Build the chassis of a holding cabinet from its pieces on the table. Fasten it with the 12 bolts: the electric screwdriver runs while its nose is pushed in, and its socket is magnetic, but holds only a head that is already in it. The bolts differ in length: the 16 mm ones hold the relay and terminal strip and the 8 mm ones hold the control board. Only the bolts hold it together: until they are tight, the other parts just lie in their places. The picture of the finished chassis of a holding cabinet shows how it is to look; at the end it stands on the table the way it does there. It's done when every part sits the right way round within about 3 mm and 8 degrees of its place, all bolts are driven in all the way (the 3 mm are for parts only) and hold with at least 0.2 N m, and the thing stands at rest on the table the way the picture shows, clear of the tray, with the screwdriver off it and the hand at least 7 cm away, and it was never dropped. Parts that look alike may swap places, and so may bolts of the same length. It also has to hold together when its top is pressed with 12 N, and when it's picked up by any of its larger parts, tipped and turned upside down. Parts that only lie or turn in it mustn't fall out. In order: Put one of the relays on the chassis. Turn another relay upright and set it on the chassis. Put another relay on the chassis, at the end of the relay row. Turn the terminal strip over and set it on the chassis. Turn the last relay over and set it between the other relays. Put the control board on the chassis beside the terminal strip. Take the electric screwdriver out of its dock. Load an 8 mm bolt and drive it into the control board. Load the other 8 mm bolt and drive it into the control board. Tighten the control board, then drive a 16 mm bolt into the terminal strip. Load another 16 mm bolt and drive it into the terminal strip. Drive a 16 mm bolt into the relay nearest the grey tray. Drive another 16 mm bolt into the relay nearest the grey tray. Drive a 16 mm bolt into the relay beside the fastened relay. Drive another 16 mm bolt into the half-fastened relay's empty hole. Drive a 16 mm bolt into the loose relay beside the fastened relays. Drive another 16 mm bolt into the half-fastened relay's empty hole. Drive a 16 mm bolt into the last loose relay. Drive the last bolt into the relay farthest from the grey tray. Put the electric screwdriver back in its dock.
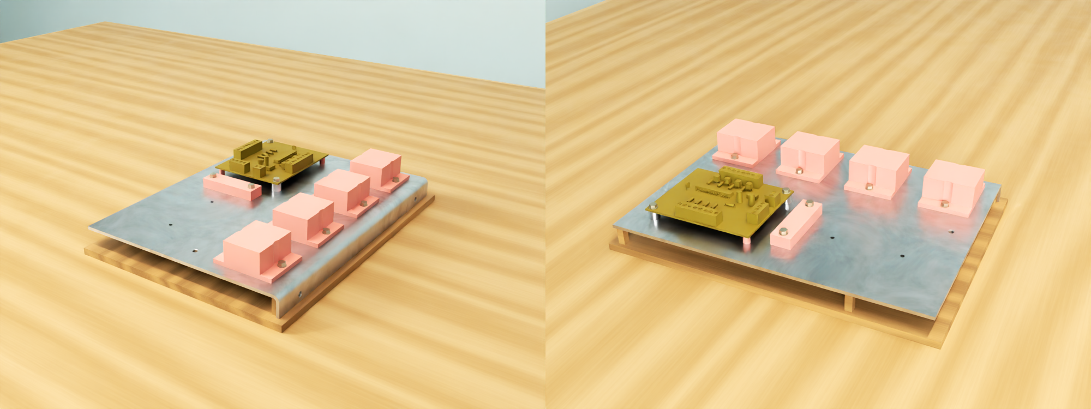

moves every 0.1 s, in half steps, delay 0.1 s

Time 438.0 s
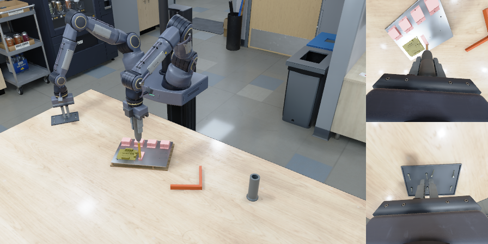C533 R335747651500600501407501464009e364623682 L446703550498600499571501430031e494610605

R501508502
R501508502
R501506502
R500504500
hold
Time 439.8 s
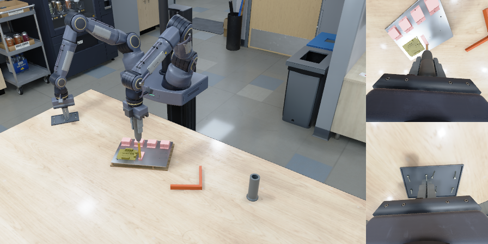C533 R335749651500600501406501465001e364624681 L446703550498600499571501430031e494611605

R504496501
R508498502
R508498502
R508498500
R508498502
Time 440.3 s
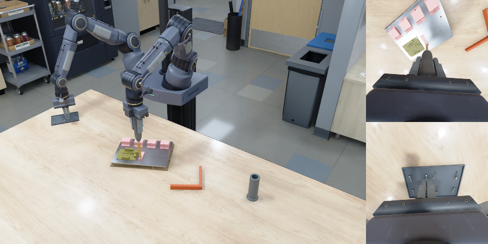C533 R336749651500600501406501465002e364623681 L446703550498600499571501430031e494610605

R508500502
hold
R502500500500500500514
R501500502500500500508
hold
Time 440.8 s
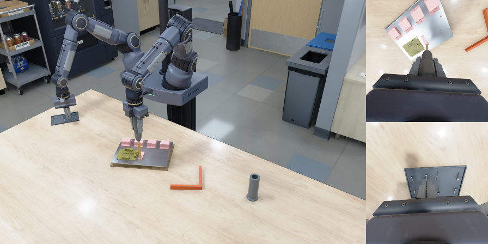C533 R337749651500600501406501465002e365623680 L446703550498600499571501430031e494610605

hold
hold
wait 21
R500496500
R500496498
R503496497498498500500
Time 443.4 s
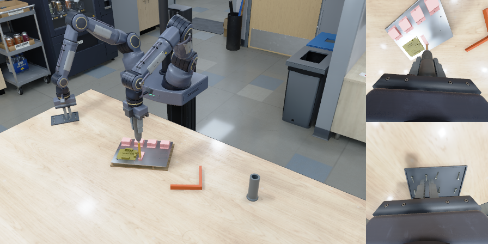C533 R337749651500600501406501465009e365623680 L446703550498600499571501430031e494610605

R505498495
R503500495
R503504495
R503504497
R502502500
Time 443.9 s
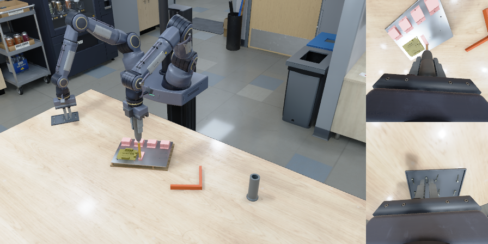C533 R338749650501600500407501464009e365623680 L446703550498600499571501430031e494610605

hold
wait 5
R500502500500498502491
hold
R502502500500500500500
hold
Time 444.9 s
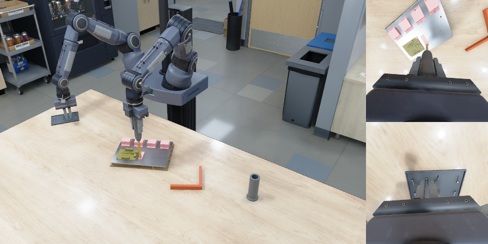C533 R338749649500600500407500463009e365623679 L446703550498600499571501430031e494611605

hold
hold
hold
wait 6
R500498502 L501494502
R501492504 L501492502
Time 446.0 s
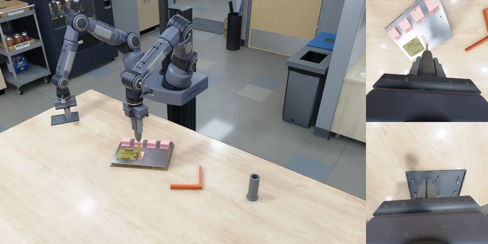C533 R338749649500600500407500463002e365623679 L446703550498600499571501430031e494611605

R504482501499498498500 L499486504
R509472496499496496500 L498478508
R519468490498492489500 L492470517
R535468483495484478500 L481466528
R551472475491474467500 L469466546500502500500
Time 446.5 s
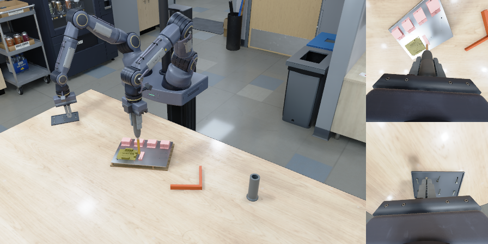C533 R342743648507600499409506459002e366620682 L445698552498600498571501430031e495609607

R568476463489466458500 L457466562
R585478454485462449500 L450468575
R594478450480458444500 L445470579500502500500
R597478453474458443500 L444474581
R599476453469460439500 L444474583502502500500
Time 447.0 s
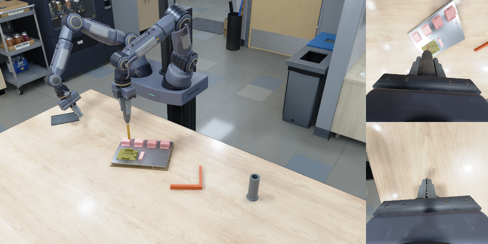C533 R363737636550587496438532428002e356627688 L431690571498600498570500429031e492602614

R597474453463464438500e457590498 L446474584
R591472453460468441500 L446474580500502500500
R589470455458474443500 L445472579
R586472456457478445500 L445472578500502500500
R579474461458482449500 L447472578
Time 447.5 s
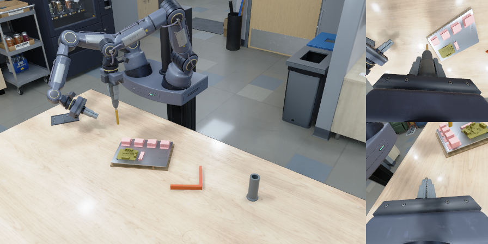C533 R388729623589544494482523404002e347650686 L416683593498600498569500428031e487598621

R565480468466488459500 L452474575500502500500
R551486477474492469500 L457474572
R532492487484496480500 L464480559500502502500
R518494494491498488500 L471486545
R509496498 L481490530502502500500
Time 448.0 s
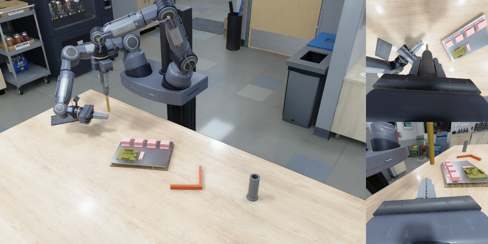C533 R401726616599513496495501400002e348669681 L403677611497600498568500427031e479597626

L490492518
hold
hold
hold
hold
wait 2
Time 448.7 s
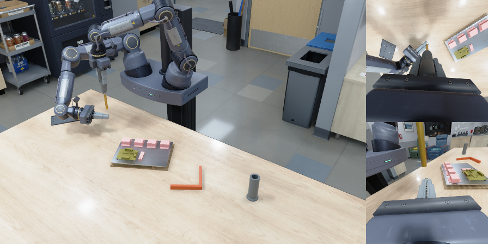C533 R402725616599512496496500400002e348670680 L401677614497600499567501426031e477597627

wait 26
L501502502
L502512500
L502520500
L504524501
L504522501
L504516501
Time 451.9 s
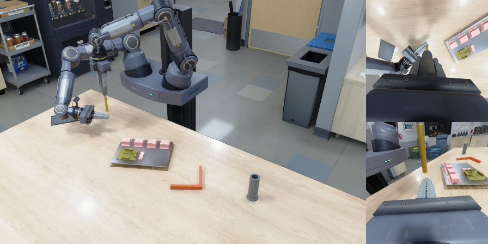C533 R402725616599512496496500400002e348670680 L401681614497600499567501426031e476598627

L502510500
L501508502
L501508502
L501508502
R502494500 L502508500
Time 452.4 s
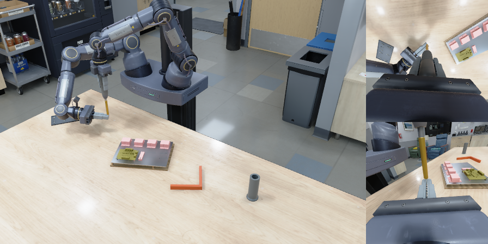C533 R402726616599513496496500400002e348670680 L401685614497600499567501426031e475598626

L502510500
L503510503
L503508503
R504492501499500496500
R502494500498500491500
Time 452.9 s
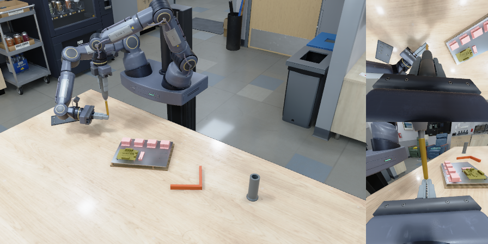C533 R402726616599513496496500400002e348670680 L401686614497600498568501426031e475598626

R502496500499500487500
R502496500499500485500
R502494500499500487500
R502494500498500489500
R502494500500500492500
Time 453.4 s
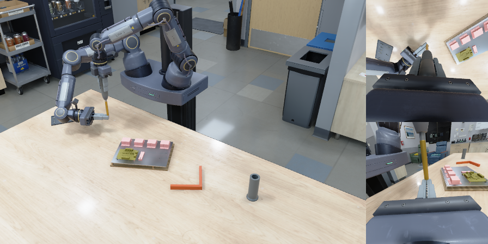C533 R402726616600504496496500400002e348675680 L401686614497600498568501426031e475598626

hold
L503502503
R502496500500500498500 L503496503
L503494503
hold
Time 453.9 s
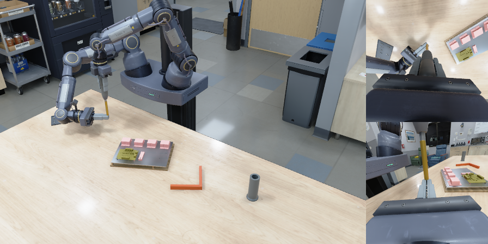C533 R402725616600500496496500400002e349677680 L401685614497600498568501426031e475598626

R501498502
hold
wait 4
R500498500500500500515
hold
hold
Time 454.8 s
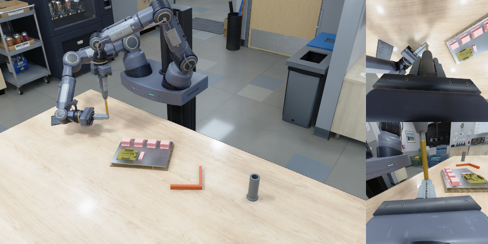C533 R402725616600500496496500400002e349677680 L401685614497600498567501426031e475598626

hold
hold
hold
hold
hold
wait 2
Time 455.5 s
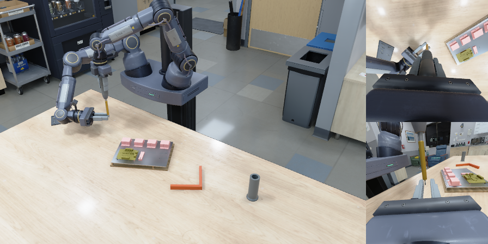C533 R402725616600500496496500400017e349677680 L401685614497600500568502426031e475598626

hold
hold
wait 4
R495500503 L502494500
R486500505501500502500 L502490500
R473502512508502510500 L501484502
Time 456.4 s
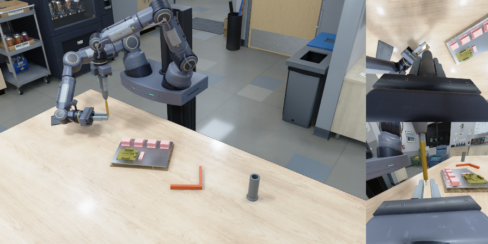C533 R401725616600500496496500400017e349677680 L401685614498600499567501426031e475598626

R460504522516504518503e485470521 L502480500
R445508532526506529500 L508478494e510500494
R435512542536508539496 L518480484
R429514551544512547500 L530486470
R426508555545516554491 L539492456
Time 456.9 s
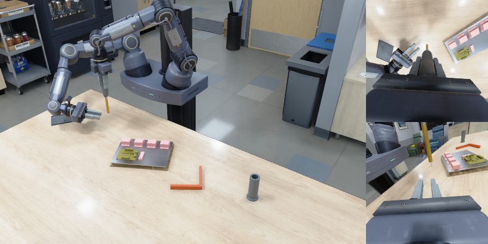C533 R388728623597523494489519402020e344666687 L403681612498600499567501426031e478598626

R419510555545522556500 L554506443
R413510556546528558496 L567514433
R419512555541530555500 L569520432
R422512554535532553500 L568522428
R419510555532536555500 L568520428
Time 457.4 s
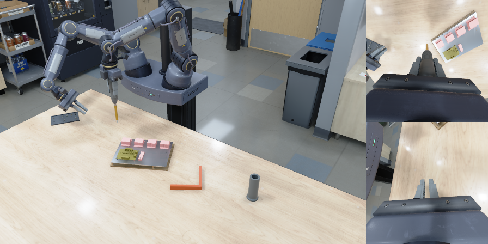C533 R366731638571570494452542423010e348636693 L417684596497600499567501426031e488597623

R419506557528540556500 L568516430
R417504559524544557503 L570516428
R417506555520544554500 L569518426
R428514545515538549500 L564520427
R442522536511530540496 L561520432
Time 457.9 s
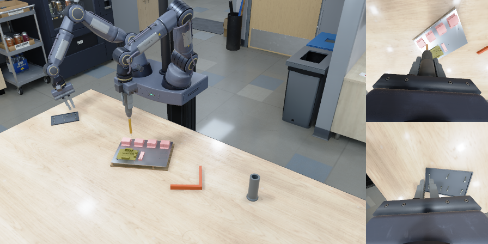C533 R343733653524597496411521460013e360617695 L436690576497600499567501426031e496599618

R461524526508522528500 L549516448
R476522517504514517500 L535514463498500500500
R488520509502506509505 L520510478
R495516505 L511508488
R500508502 L505502497
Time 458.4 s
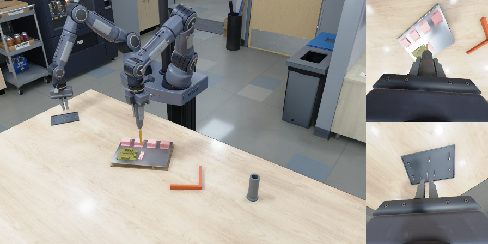C533 R333739659500600500402500479008e364616689 L447695562498600499567501426031e498602614

hold
hold
hold
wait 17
R500502502 L502500500
R500506502500502500500 L500506498
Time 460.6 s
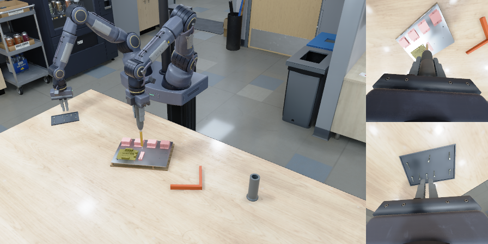C533 R333740659500600500402500478008e364617689 L448696562498600499567501426031e498602613

R500514502 L500514498
R499522504500504500500 L500518498
R501526504 L500516498
R501526504e486520497 L500512500
R501520502 L500506502
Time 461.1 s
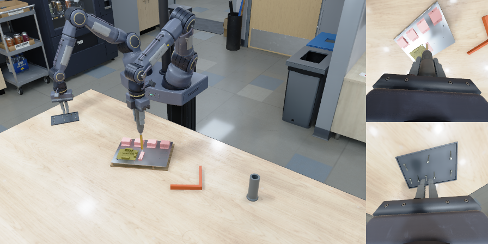C533 R332745659500600501402500481008e362620687 L448700561498600499567501426031e497604611

R501516502 L500504502
R502510500 L500502502
hold
R502502500
hold
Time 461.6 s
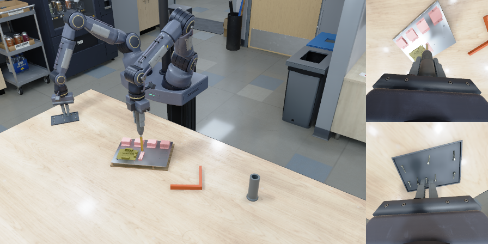C533 R332749659500600500402500481008e361623686 L448702561498600499567500426031e497605611

hold
hold
hold
hold
hold
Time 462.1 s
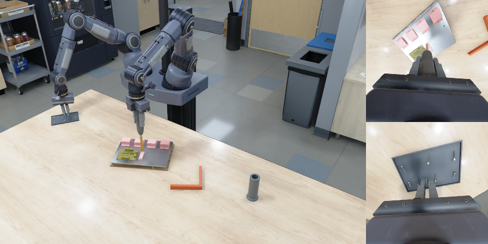C533 R332749659500600500402500481008e361623686 L448702561498600499567500426031e497605611

L501498502500500502500
hold
L500498500
L500500500
R500502502 L501504502
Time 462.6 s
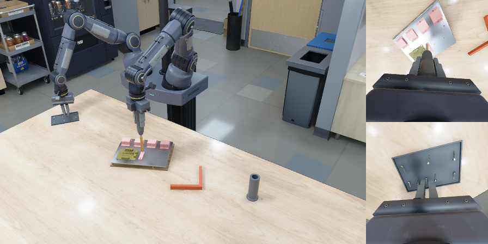C533 R332749659500600500402500481008e361623686 L448702561498600499567501426031e497605611

R500502502500500500492 L501506502
L500506502
L500510500
hold
L500506500
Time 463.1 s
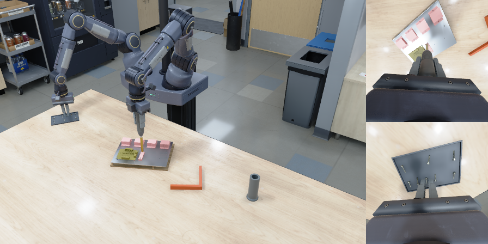C533 R332749659500600500402500481007e361623686 L448703561498600499567501426031e496605610

hold
L500506502
hold
hold
hold
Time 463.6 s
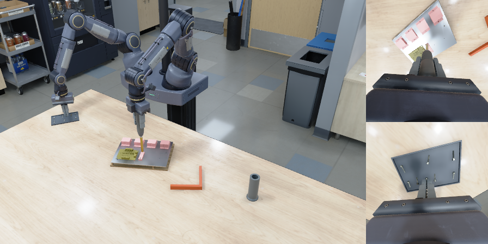C533 R332749659500600500402500481002e361623686 L448704561498600499567501426031e496606610

hold
hold
hold
hold
hold
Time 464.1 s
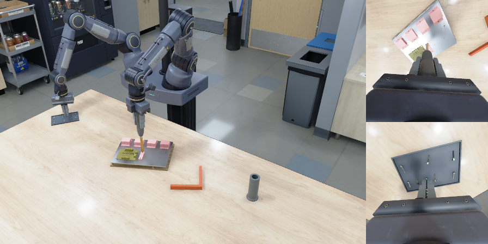C533 R332749659500600500402500481002e361623686 L448704561498600499567501426031e496606610

R503498503
R503490503 L501506502
R506480499499498498500 L501508502
R512470494497494493500
R528466484495486485500 L502506500
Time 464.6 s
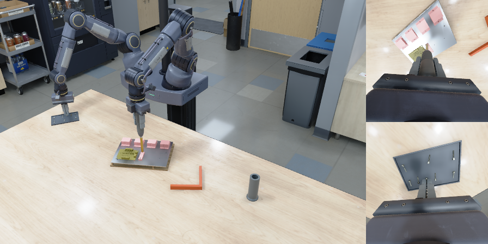C533 R333747659501600500402501480002e361621687 L448704561498600499567500426031e496606610

R548464472494476474500
R566468462490466463500
R582472449486458454500
R591476443481454448500 L501506502
R597480438474452445500 L501508502
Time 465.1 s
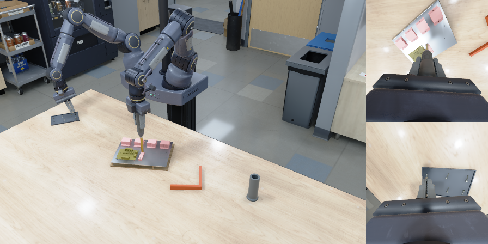C533 R347739651529596497414524455002e357622693 L448704561498600499567501426031e496606610

R599480437468454443500
R603478436464456442500e459584492
R602476440460460443500
R605474438453464444500
R598476439453472446500
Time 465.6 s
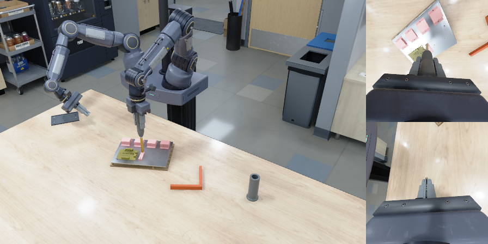C533 R374733633575566495461538416002e347641692 L448704561498600499567501426031e496606610

R590478439453476446500
R576478446456482453500
R563478459462488462500 L500506502
R547482474472492471500
R532490485482494481500 L500506502
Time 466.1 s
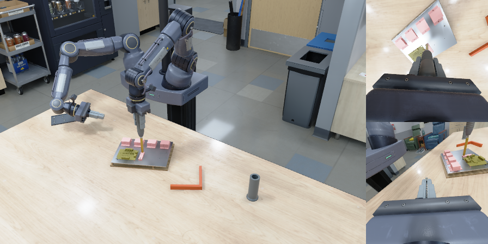C533 R396727618597522495493508401002e346667684 L448704561498600499567501426031e496606610

R518496494492498492500
R508498500497500495500
hold
R500500502500500500500 L501506502
hold
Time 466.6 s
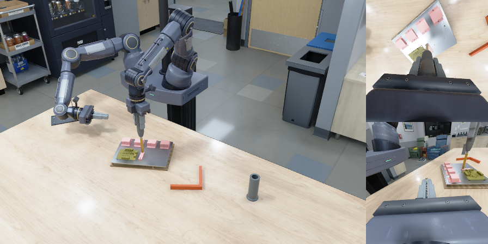C533 R401725616599512496496500400002e347672682 L448705561498600499567500426031e496606610

L501506502
hold
L501508502
hold
hold
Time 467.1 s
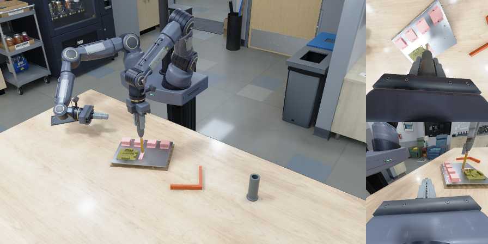C533 R401726616599512496496500400002e347672682 L448705561498600499567500426031e496606610

hold
hold
hold
hold
L501508502
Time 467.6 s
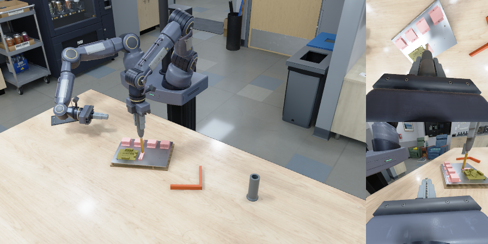C533 R401726616599512496496500400002e347672682 L448705561498600499568500426031e496606609

L501510502
hold
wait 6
L502504500500498502500
L502498500500494502500
L501494502500492500500
